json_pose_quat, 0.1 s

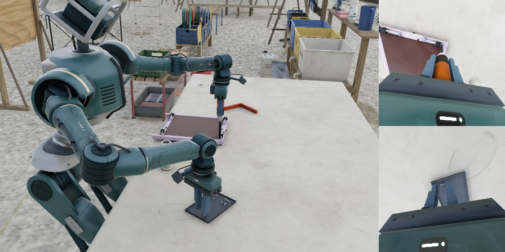R 478 -251 43, 0 0 -100, -80 59 0, 19. L 477 272 151, 0 0 -100, 1 -100 0, 30. Base. Camera 602 -1196 738, -16 90 -41, 98 17 1
{"right": {"position": [0.478, -0.251, 0.043], "rotation": [0.002, -0.451, 0.893, 0.000], "gripper": 0.019}, "left": {"position": [0.477, 0.272, 0.151], "rotation": [0.001, -1.000, -0.006, -0.001], "gripper": 0.030}, "base": [0.000, 0.000, 0.000]}

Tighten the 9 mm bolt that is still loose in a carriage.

{"right": {"position": [0.479, -0.251, 0.042], "rotation": [0.001, -0.450, 0.893, 0.000]}, "left": {"position": [0.477, 0.272, 0.156], "rotation": [0.001, -1.000, -0.020, -0.001], "gripper": 0.000}}
